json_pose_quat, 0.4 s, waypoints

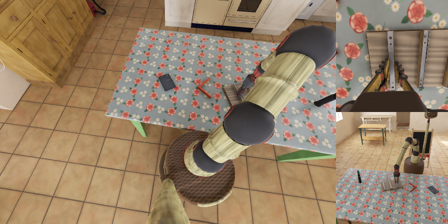R 344 -491 810, 1 -1 -100, -9 -100 0, 16. Base. Camera 31 167 1623, 38 -13 -91, -31 -95 0
{"arm": {"position": [0.344, -0.491, 0.810], "rotation": [0.002, 0.999, -0.045, 0.005], "gripper": 0.016}, "base": [0.000, 0.000, 0.000]}

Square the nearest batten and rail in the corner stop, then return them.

{"arm": {"position": [0.344, -0.492, 0.801], "rotation": [0.006, 0.999, -0.049, 0.001], "gripper": 0.000}, "base": [0.000, 0.000, 0.001]}
